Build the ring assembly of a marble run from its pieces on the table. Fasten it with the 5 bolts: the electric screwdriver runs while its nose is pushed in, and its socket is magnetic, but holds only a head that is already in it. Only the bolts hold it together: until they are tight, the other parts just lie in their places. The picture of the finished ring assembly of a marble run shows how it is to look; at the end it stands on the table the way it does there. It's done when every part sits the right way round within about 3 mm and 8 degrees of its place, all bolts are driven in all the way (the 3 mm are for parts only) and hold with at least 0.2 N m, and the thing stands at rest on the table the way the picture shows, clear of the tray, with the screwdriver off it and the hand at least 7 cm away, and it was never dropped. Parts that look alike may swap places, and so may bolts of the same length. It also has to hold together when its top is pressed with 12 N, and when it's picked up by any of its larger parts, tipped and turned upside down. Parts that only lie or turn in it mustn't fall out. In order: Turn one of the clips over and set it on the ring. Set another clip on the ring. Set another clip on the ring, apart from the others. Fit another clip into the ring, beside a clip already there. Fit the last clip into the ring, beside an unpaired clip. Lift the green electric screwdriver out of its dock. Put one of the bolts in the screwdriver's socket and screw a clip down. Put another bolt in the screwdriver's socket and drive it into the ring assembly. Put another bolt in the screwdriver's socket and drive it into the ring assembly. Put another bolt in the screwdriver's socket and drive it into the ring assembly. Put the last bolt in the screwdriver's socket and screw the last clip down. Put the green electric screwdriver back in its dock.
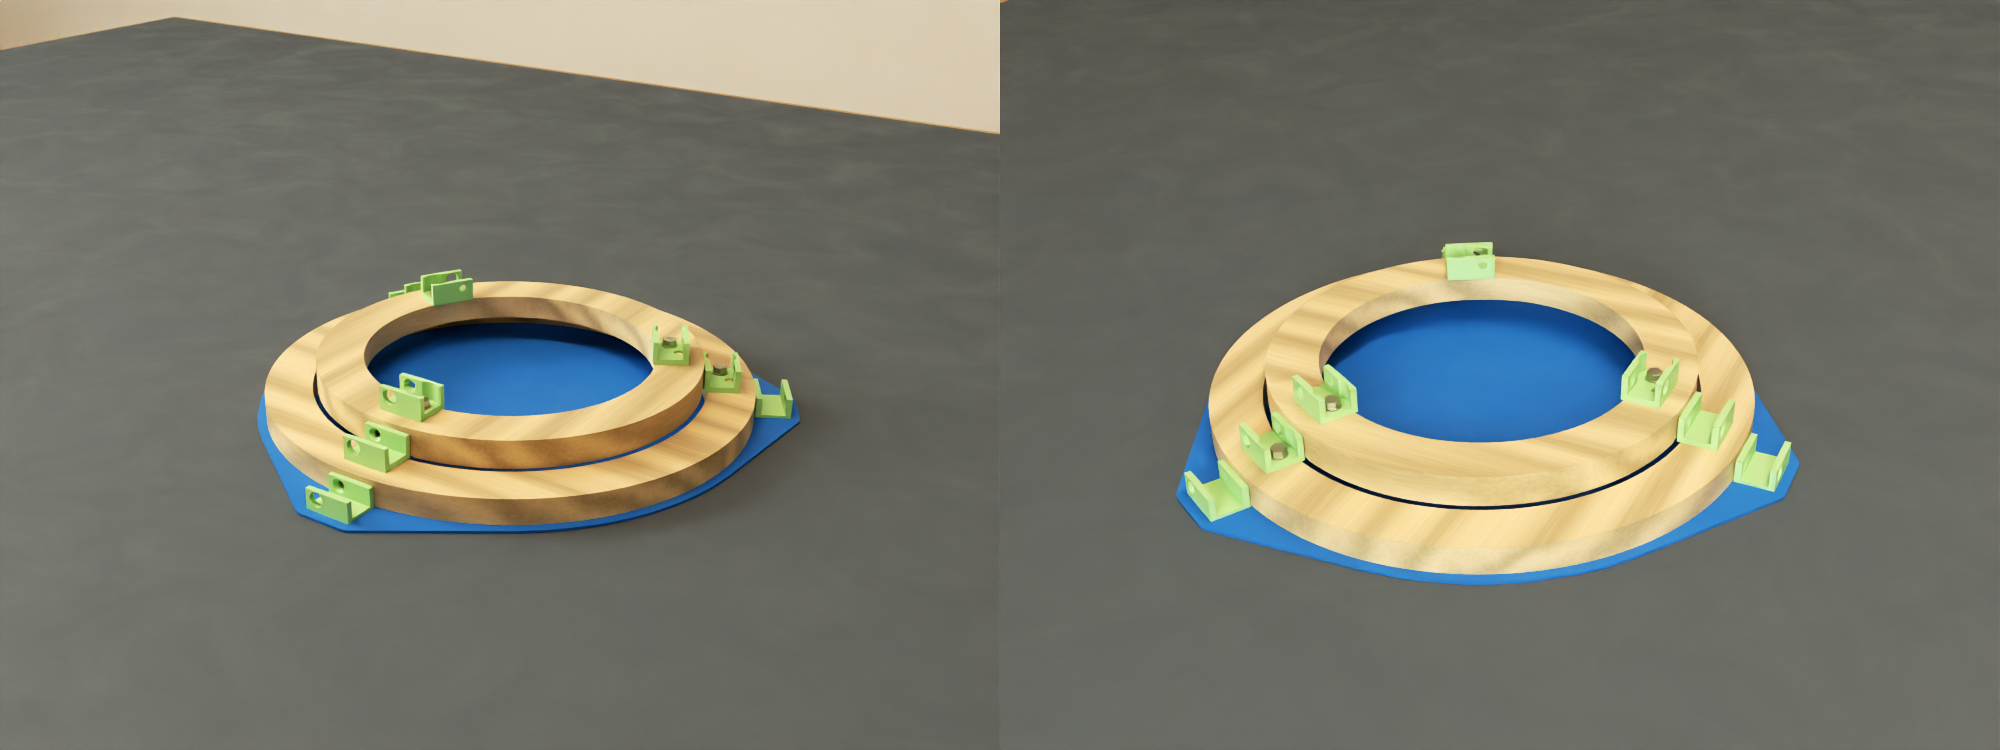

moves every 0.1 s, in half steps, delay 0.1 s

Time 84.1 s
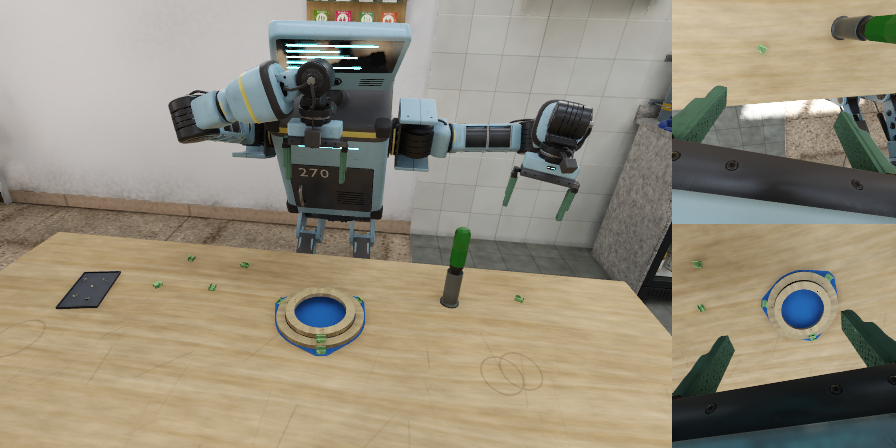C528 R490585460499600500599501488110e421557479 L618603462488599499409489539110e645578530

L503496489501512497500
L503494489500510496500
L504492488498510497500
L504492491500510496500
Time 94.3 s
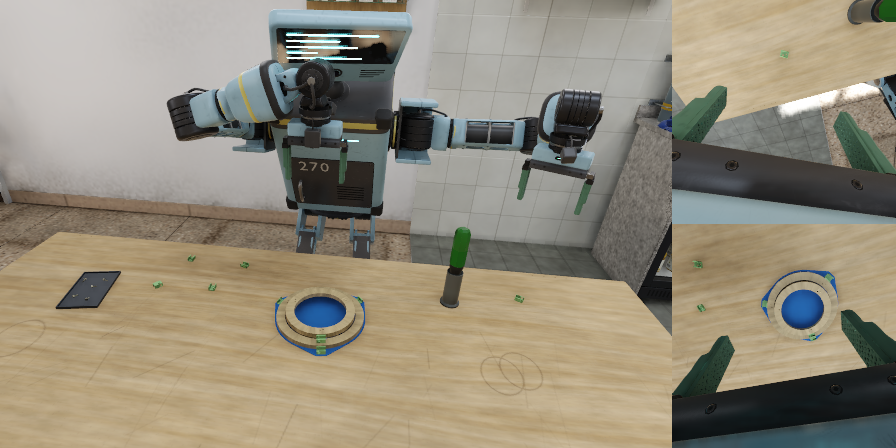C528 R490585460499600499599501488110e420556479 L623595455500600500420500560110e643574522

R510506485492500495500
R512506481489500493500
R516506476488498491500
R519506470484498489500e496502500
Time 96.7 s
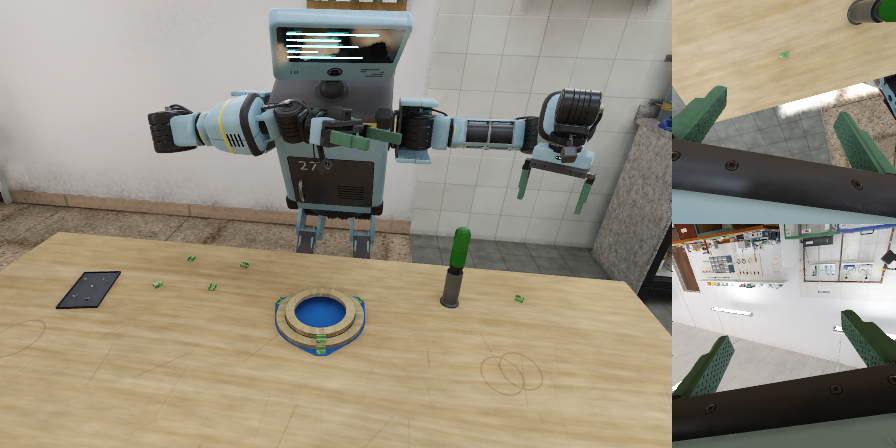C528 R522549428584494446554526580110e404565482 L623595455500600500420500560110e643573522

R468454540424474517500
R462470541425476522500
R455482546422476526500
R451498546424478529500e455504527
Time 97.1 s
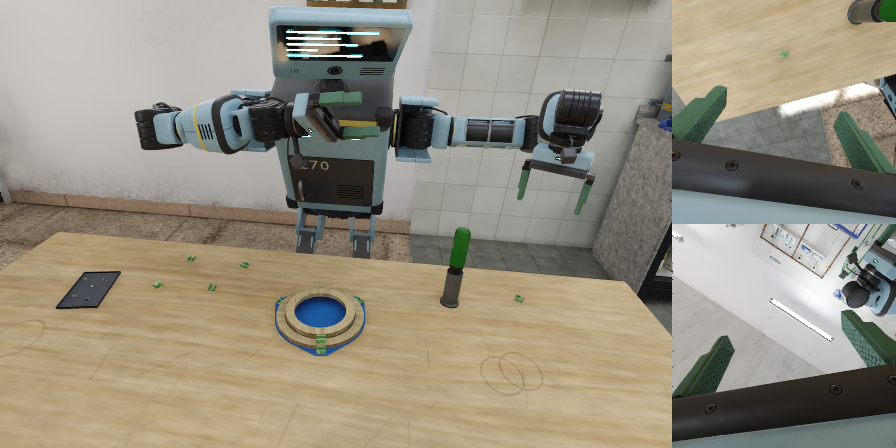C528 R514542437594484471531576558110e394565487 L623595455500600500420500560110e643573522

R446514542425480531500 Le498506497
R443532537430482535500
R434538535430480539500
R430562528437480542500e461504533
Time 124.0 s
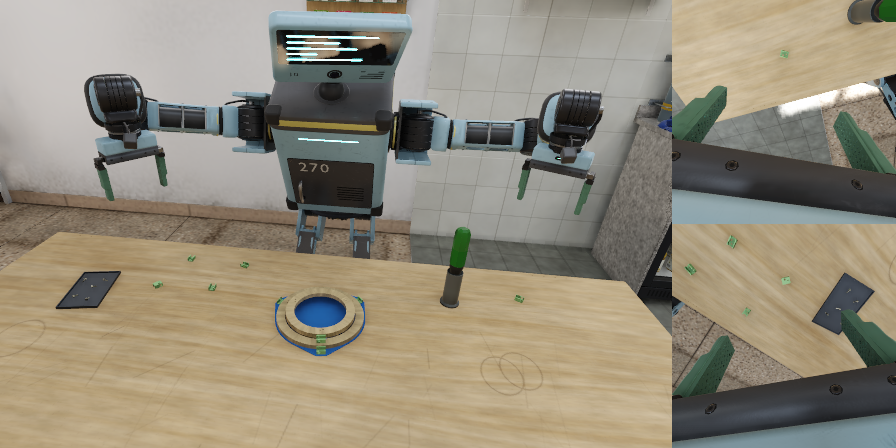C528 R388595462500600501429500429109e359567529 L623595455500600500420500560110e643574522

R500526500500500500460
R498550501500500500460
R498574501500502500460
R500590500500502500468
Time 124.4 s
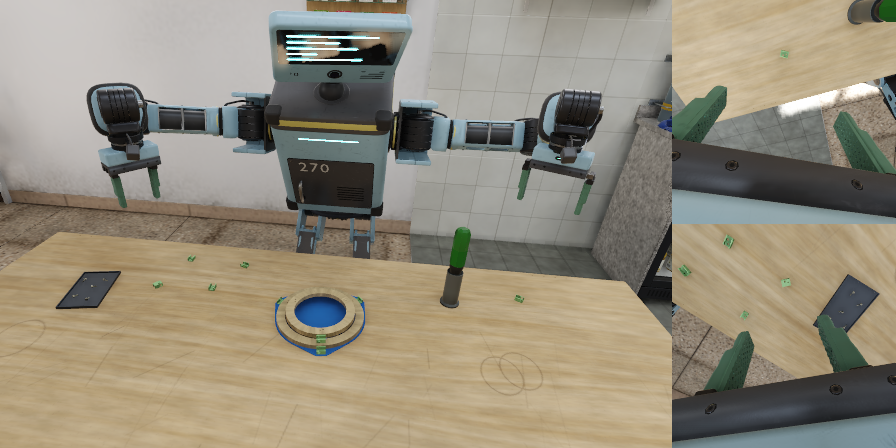C528 R388606462500600501429500430052e358571531 L623595455500600500420500560110e643574522

R500598500
R498600501
R500600500
R500598500
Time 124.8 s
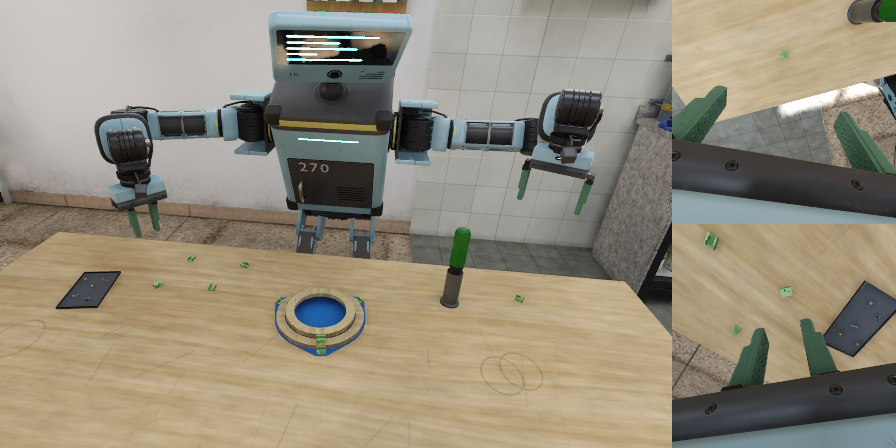C528 R388628462500600501429501430034e357578533 L623595455500600500420500560110e643574522

R500594500
R500586500
R500578500
R500564500
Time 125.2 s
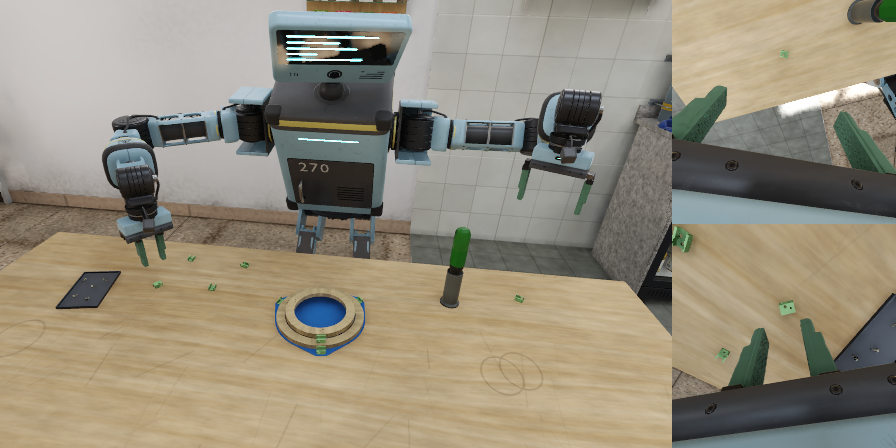C528 R388648462500600501429501430034e357584533 L623595455500600500420500560110e643574522

R500550500498500501500e502506499
R500532500
R500518500
hold
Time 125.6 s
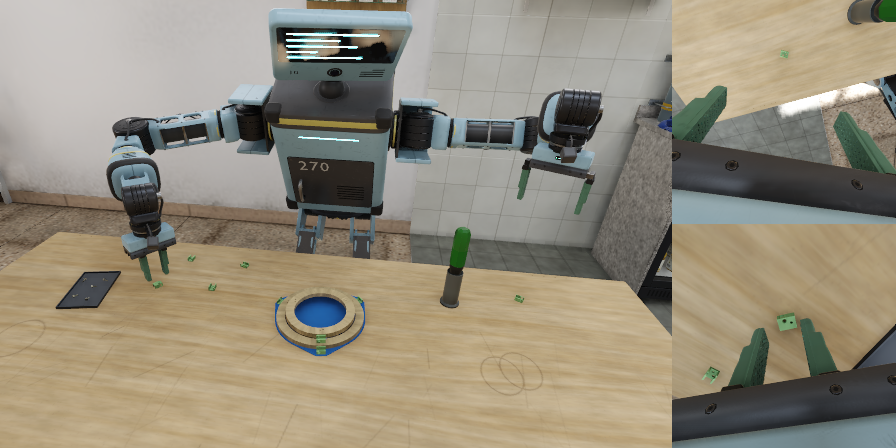C528 R388656463500600500429500430034e358585532 L623595455500600500420500560110e643574522

hold
R500500500
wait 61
R498502501
R496508500
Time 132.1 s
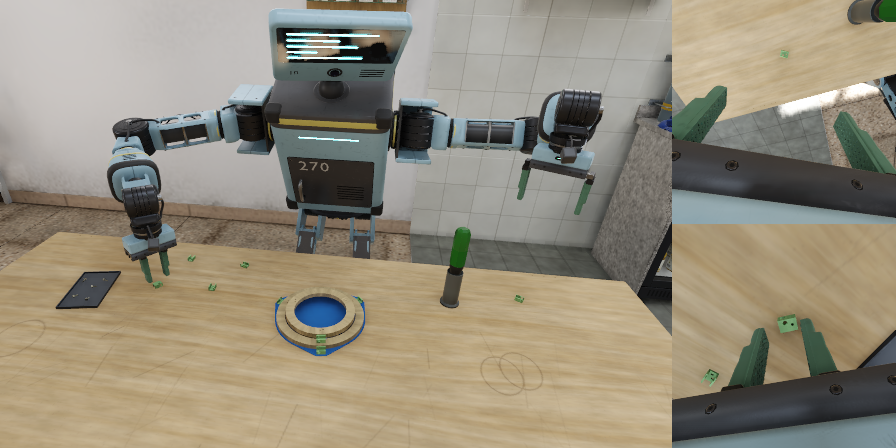C528 R388656463500600500429500430034e358585532 L623595455500600500420500560110e643574522

R495516499
R495520499
R496520498
R499514498
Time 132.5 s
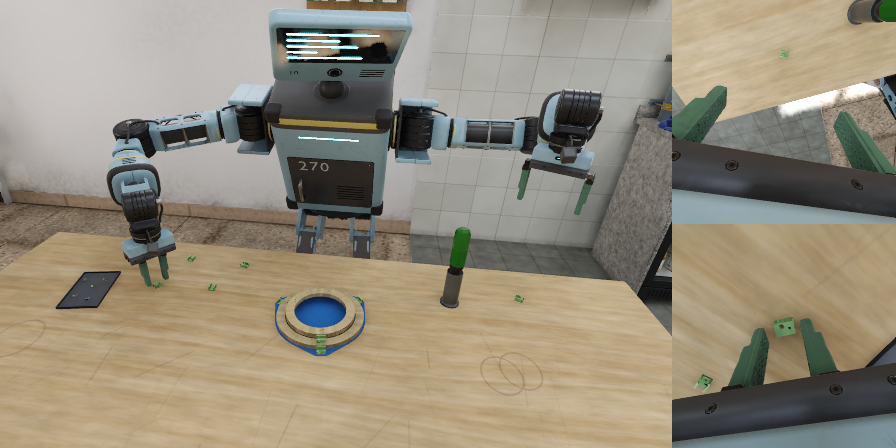C528 R387660462500600500429500430034e358586532 L623595455500600500420500560110e643574522

R500508500
hold
hold
R500498500500500500466
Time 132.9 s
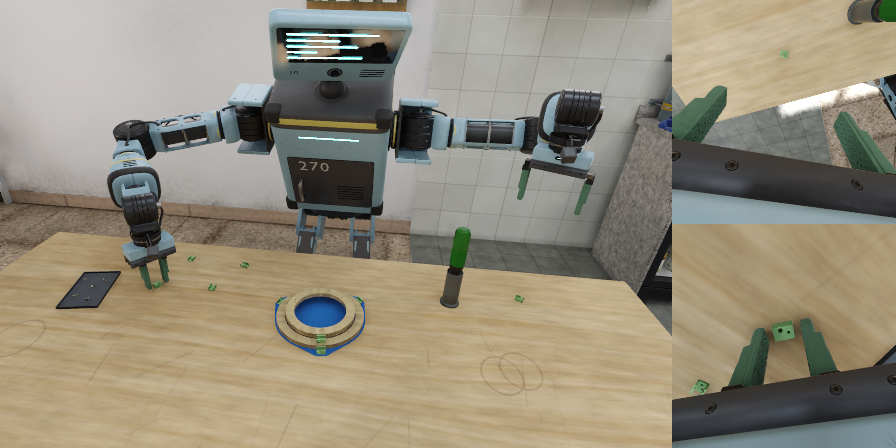C528 R387661462500600500429500430034e358587532 L623595455500600500420500560110e643574522

hold
hold
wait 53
L500500500500500500460
R500492500 L488500500500494504460
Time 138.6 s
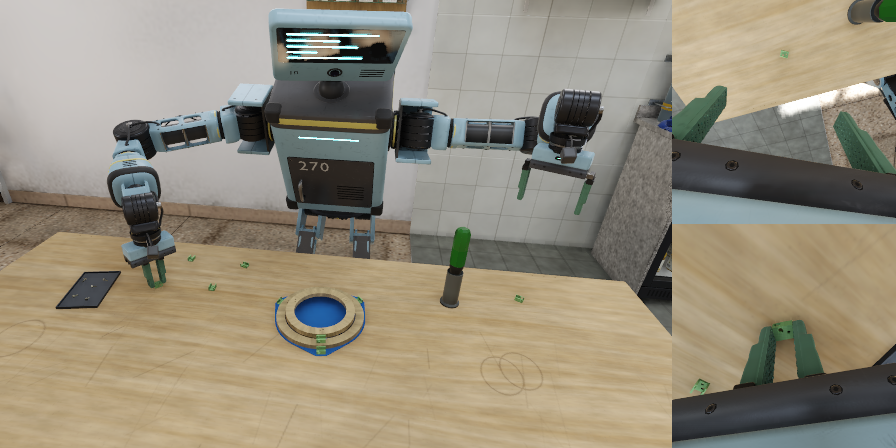C528 R387661462500600500429500430020e358587532 L623595455500600500420500560110e643574522

R500482500 L471498501502486511460
R500464500499500498500 L443496502505472520460
R504448500 L418496503510460529460
R516438500500496493500 L400494504514454536468
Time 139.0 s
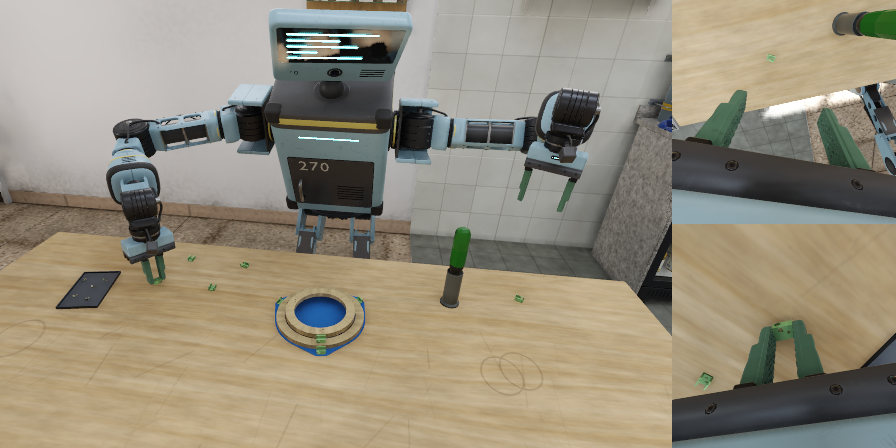C528 R387655462500600499429500430020e358585533 L613595456488599502412489547059e642574520

R533432501499494487500 L391492505518450538500
R556432499497490476500 L386490505523448538500
R576436499495486468500 L385488503528448539500
R592440498492484463500 L385488503533450539500e496496489
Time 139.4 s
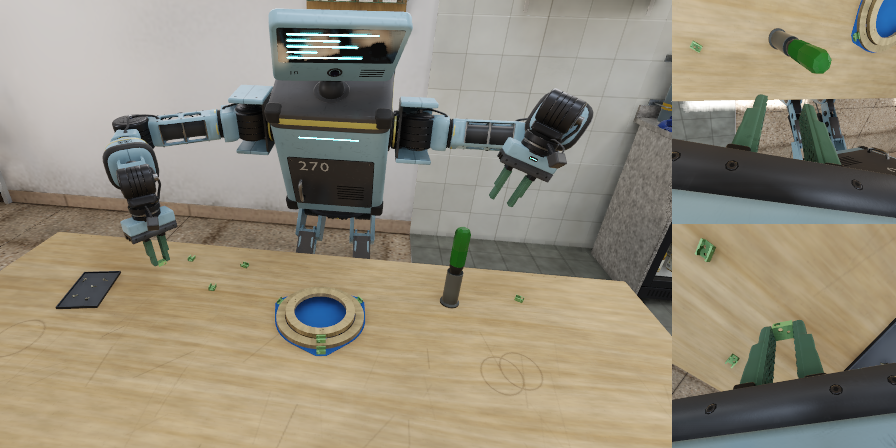C528 R396640462514599498434508425020e357582534 L589593457460591506409460508034e641574516

R600442496491482458500 L385490503534452538500
R601446498489484455500 L385490503537456538500
R602446499488484456500 L385490503541458538500
R603442497483484456500 L384486502545460536500e491504477
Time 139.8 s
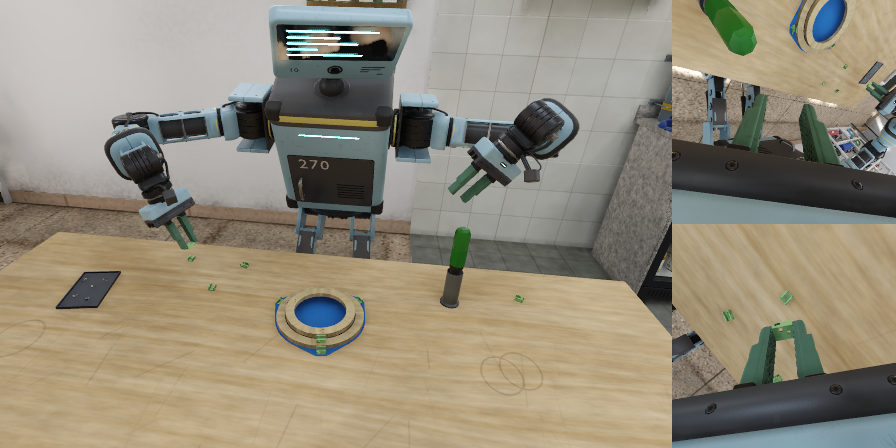C528 R418627462544590495448521417020e358581533 L564591457433574510428440464034e640574513

R602442495483484456500 L387484502548464537500
R602442495483486456500 L389486501549468536500
R600442496482486457500 L390488503553472534500e484508465
R601440498481488456500 L388486504556474534500
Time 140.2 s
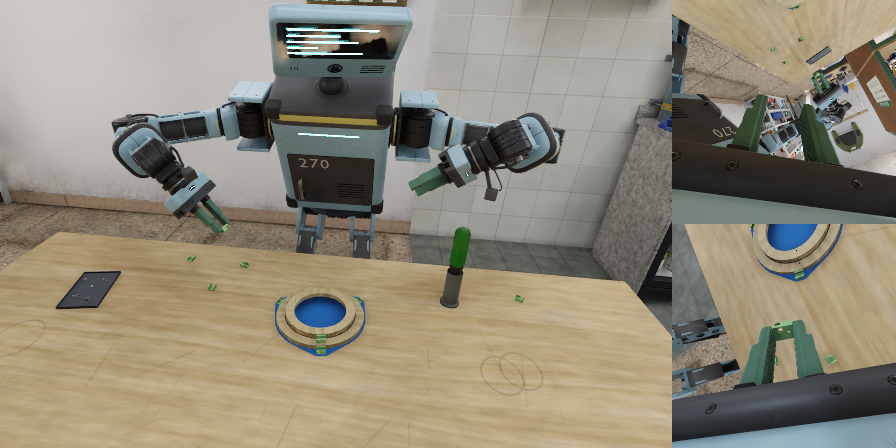C528 R441614461571570491466523409020e359583530 L539588458414549514458447427034e637576505

R598442500479490457500 L392486502556478534500
R597442498480490458500e510522471 L394490503556484534500
R596440496478492459500 L399488502553488531500
R596438496477494458500 L408488502546492526500e458552446
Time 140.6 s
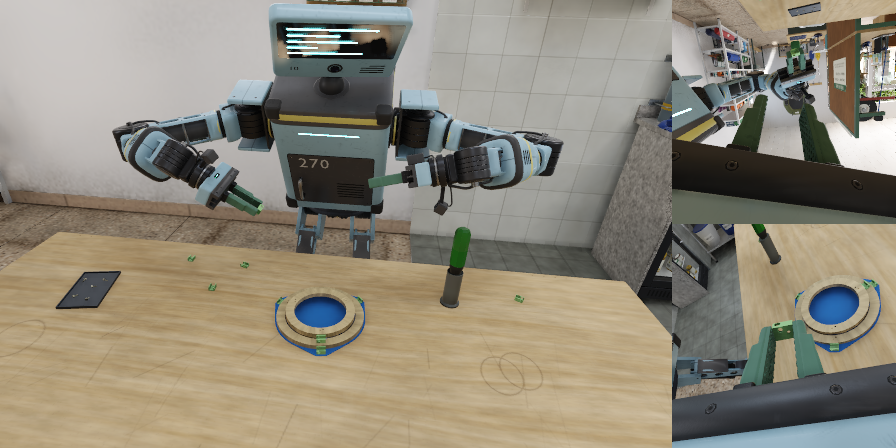C528 R462601461590543489480518404020e362588523 L516585459403520515480476405034e630583494

R597434498476494456500 L418486503537494522500e455554452
R591442499478496459500 L433494505526496517500
R580446501478498464500 L449496505515498510500e465536472
R557462501485500474500 L467498503
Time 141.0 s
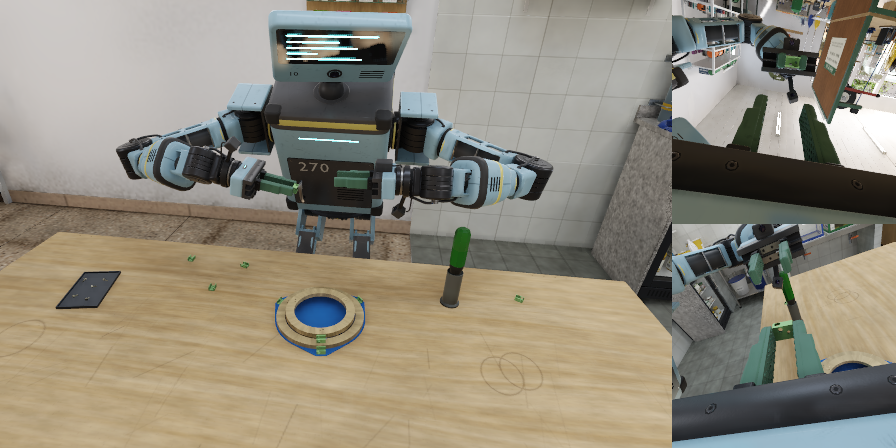C528 R483587461599512488488506401020e370598513 L499583459401502515485499401034e621593485

R535476500491502482500 L480500502e485514490
R517488501 L490500503
R504498500499500498500
L500500500
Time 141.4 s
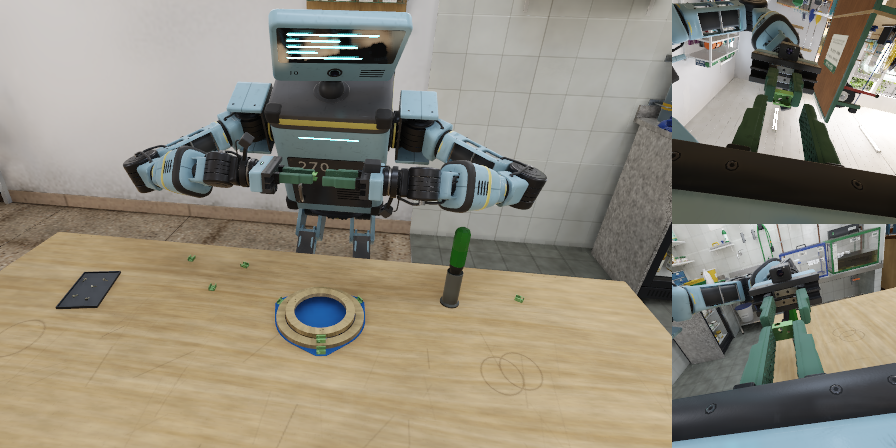C528 R489583461599500487487501401020e373601510 L495583460401501514486500401034e619595484

R500500500
hold
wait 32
L498500501
L496500500
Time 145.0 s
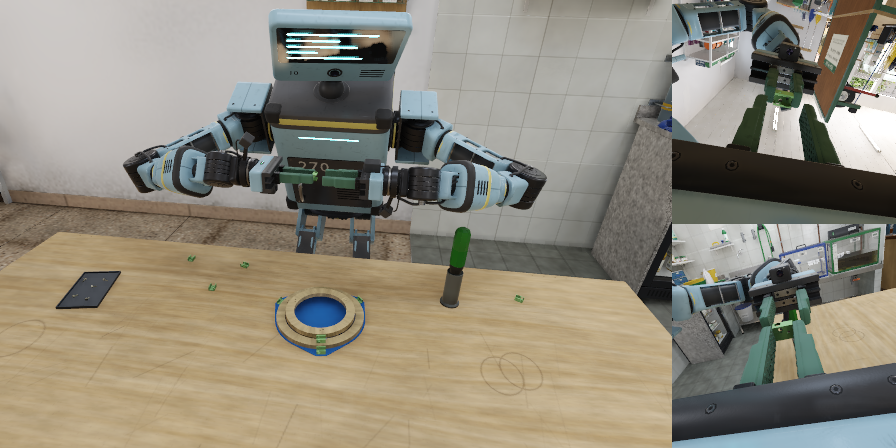C528 R489583461599500487487501401020e373601510 L495583460401501514486500401034e619595484

L492500502501500502500e492512495
L486500504
L481500504501502502500e483516491
L483498503501502502500
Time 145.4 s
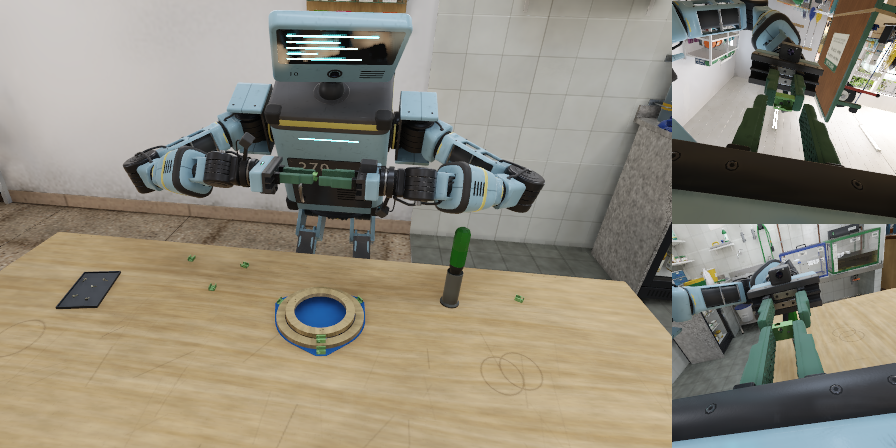C528 R489583461599500487487501401020e373601510 L492582461401500515485500401034e616597482

L487500501
L491502501e491512496
L494500501
hold
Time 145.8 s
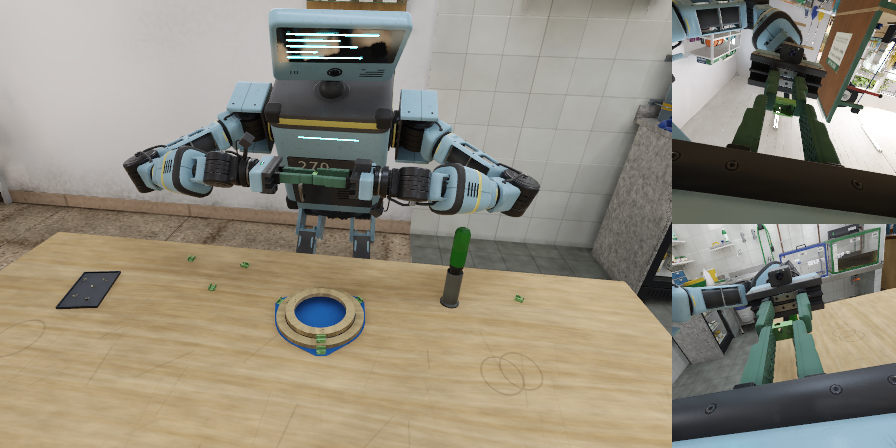C528 R489583461599500487487501401020e373601510 L490583461401499515485501401034e614599481

hold
L500500500500500500466
hold
hold
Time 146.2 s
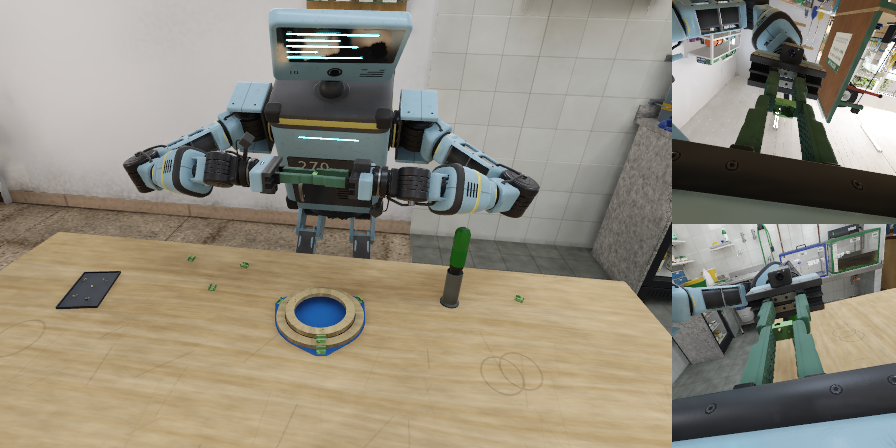C528 R489583461599500487487501401020e373601510 L490583461401499515485500401019e614599481

hold
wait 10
R500500500500500500514
hold
hold
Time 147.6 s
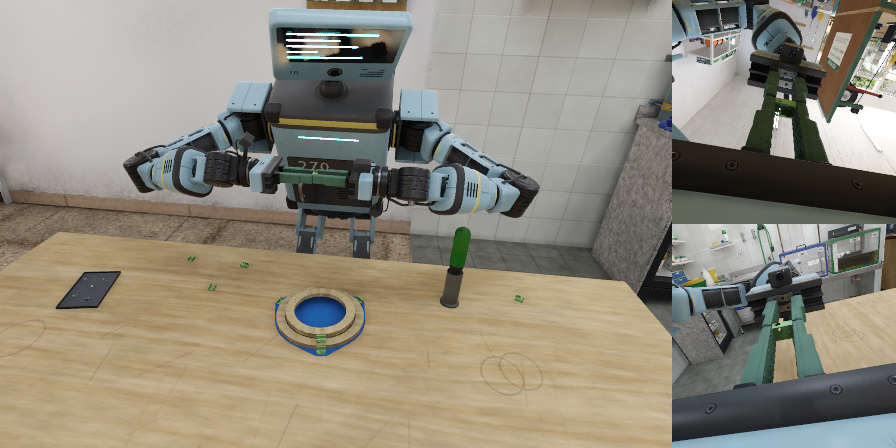C528 R489583461599500487487501401030e373601510 L490583461401499515485500401019e614599481

hold
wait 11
R497500499 L502500499
R491500501 L509500499e503510505
R483500503 L516504495493500500500
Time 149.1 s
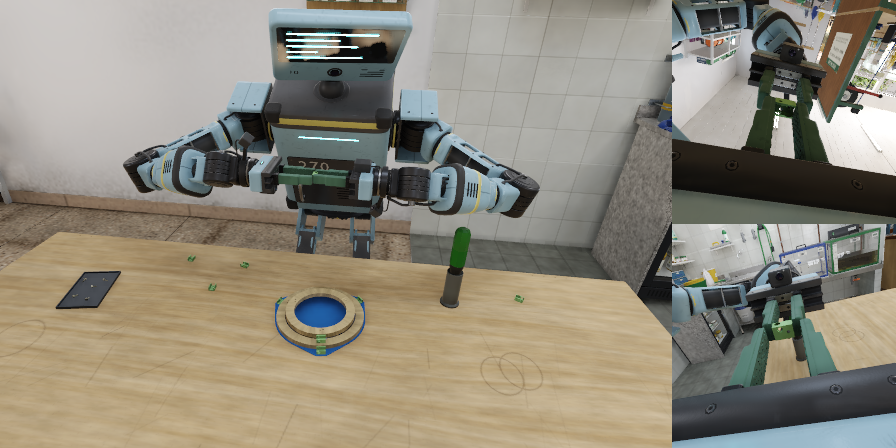C528 R489583461599500487487501401034e372601511 L491582461401499515485501401019e614600481

R471500506 L523512488475500497500e510512513
R456506505500500504500 L526522482453502491500
R441522503502500515500 L516534476433506486500
R434542500501498529500 L503538475421510484500
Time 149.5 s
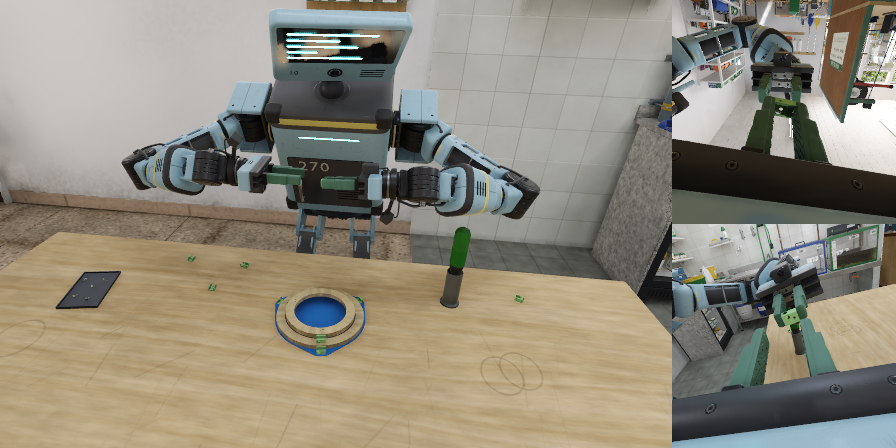C528 R479585462599505487487501401034e367600518 L495587457402511516482469407019e615601483

R432566499503498547500 L497540472416514485500
R432584499504498558500e476440522 L497542472416518485500
R426592497506498564500 L498544473415524483500
R425592499505498567500 L498544473417528482500
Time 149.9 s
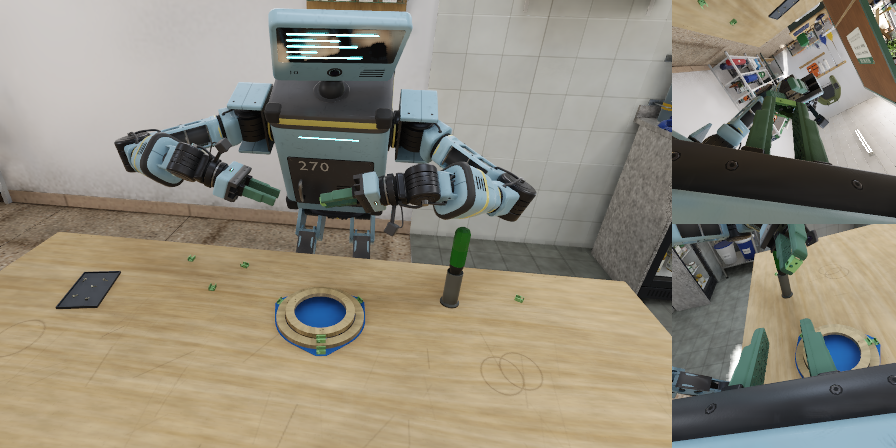C528 R464602462589545490489498401034e362589523 L495597451407532515465422448019e610601479

R422592498505500567500 L497542472420532483500e475490478
R422588498504498565500 L497542472423536483500
R421586501506498564500 L498540473424540482500
R421586501507498566500 L499542475426544481500
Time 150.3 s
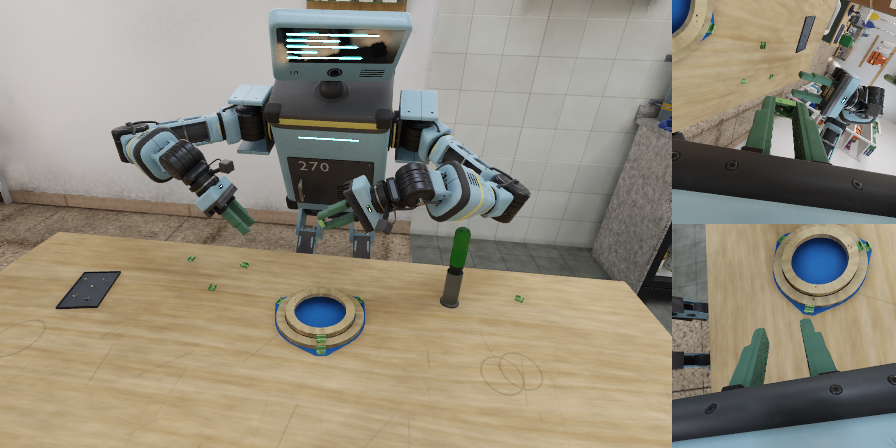C528 R446622461557582493492497400034e362584522 L494606445416553514448415512019e604600474

R421584501507496566500 L501540474427550483500
R426580500506496561500e515494470 L500540472431554483500e469486479
R436574499506498550500 L500540472435556481500
R451570499505498539500 L501538474437560480500
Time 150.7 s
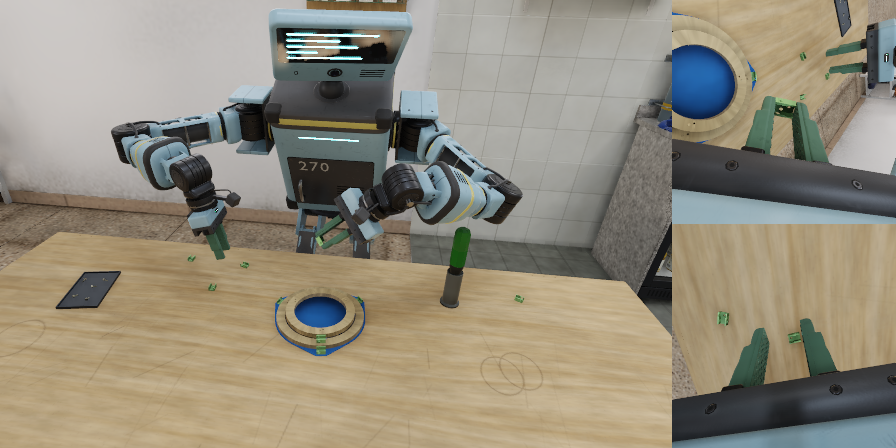C528 R430640461516599498495499400034e365584516 L494615439430571512456445571019e597598469

R466568502503498528500 L501540474439564480500
R479560501501498518500 L502540473444566480500
R491550501501498509500 L501538471448568480500
R497540499 L501538471452572478500e458480481
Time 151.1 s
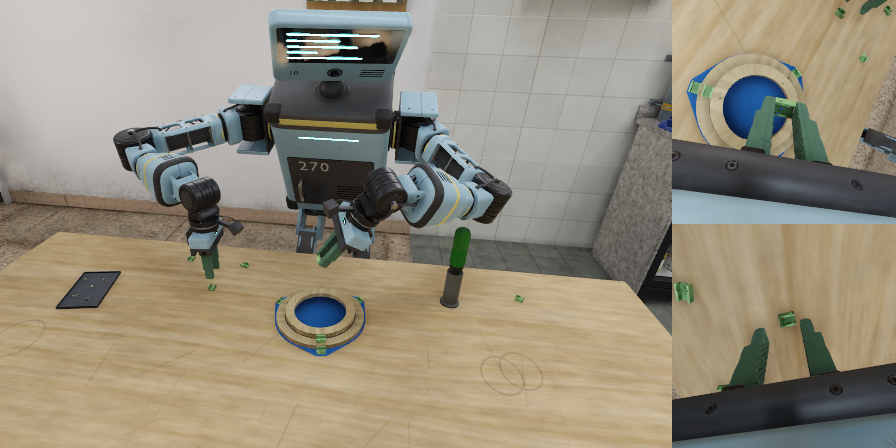C528 R424653461501600500496500400034e367588513 L494624433448585509496486599019e588595465

R499526498e502504496 L502540473456576477500
R500514500 L502538473461576477500
L501536474465578477500
L501536474470580476500
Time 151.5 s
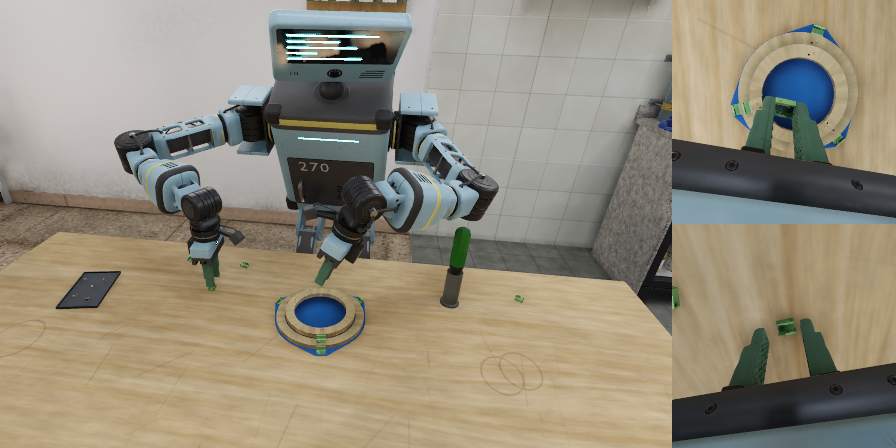C528 R424657461500600500497500400034e368589513 L495632427469595507552511585019e578592462

L502536473474580476500e450482490
L502538473478580476500
L502540473484578477500
L502542476488572479500
